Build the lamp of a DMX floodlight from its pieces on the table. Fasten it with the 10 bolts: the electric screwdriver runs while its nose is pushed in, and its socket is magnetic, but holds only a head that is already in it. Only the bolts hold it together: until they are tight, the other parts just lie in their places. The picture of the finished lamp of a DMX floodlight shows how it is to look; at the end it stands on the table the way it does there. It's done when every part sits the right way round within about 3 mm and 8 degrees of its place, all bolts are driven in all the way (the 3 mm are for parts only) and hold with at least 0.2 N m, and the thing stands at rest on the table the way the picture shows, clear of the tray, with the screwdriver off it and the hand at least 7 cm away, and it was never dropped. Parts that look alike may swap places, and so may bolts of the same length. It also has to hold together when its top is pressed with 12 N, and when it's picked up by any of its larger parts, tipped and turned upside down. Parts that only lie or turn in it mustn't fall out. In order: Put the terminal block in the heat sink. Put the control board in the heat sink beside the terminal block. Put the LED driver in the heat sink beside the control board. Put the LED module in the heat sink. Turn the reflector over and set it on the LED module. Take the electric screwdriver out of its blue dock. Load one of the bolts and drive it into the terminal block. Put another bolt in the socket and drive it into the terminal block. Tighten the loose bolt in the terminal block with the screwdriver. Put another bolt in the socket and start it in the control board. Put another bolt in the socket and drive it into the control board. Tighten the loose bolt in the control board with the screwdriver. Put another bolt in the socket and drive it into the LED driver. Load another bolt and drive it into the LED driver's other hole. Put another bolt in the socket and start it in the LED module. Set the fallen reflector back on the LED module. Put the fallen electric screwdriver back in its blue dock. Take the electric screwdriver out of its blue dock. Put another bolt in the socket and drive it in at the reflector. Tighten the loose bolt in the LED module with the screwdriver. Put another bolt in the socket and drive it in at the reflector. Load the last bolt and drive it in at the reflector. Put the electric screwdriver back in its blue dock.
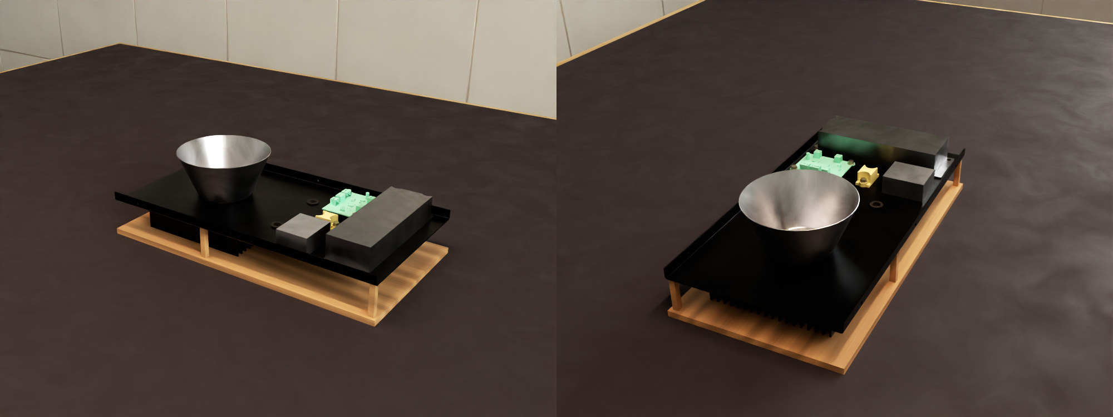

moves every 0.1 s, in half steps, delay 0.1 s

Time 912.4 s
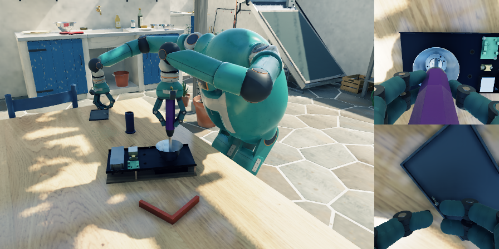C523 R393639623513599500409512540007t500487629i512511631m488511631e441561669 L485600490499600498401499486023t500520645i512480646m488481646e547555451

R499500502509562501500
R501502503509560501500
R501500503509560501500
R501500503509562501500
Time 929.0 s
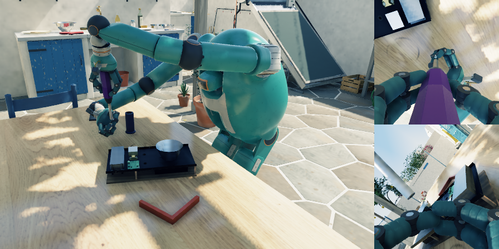C523 R427620522552499415448579467000t500495629i512504630m488504630e448607625 L427579512495596526402491515023t500520645i512480646m488481646e502542489

L500498500
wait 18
Lt500486495
hold
hold
hold
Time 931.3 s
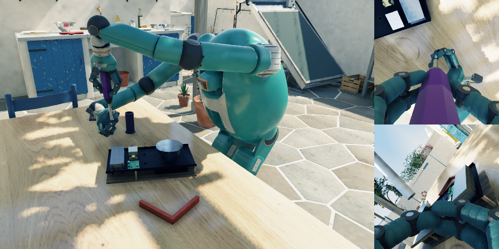C523 R427620522552499415448579467000t500495629i512504630m488504630e448607625 L427579513495596526402491515023t500520645i512480646m488481646e502542489

Lm500511496
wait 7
L501502498
L499510494
L499518494
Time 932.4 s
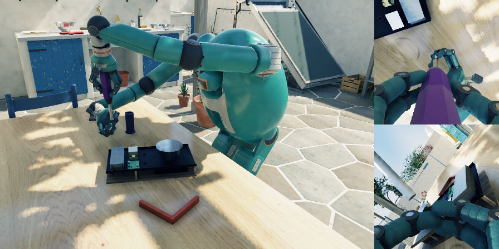C523 R427620522552499415448579467000t500495629i512504630m488504630e448607625 L427580512495596526402491515023t500520645i512481646m488481646e502542489

L499518497
L498514499
L500508500
hold
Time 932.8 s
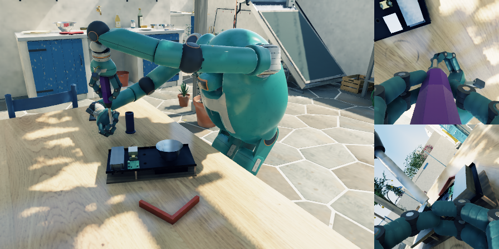C523 R427620522552499415448579467000t500495629i512504630m488504630e448607625 L427583512495596526402491515023t500520645i512481646m488481646e502544488

L500500500
L499500502
hold
L501498503
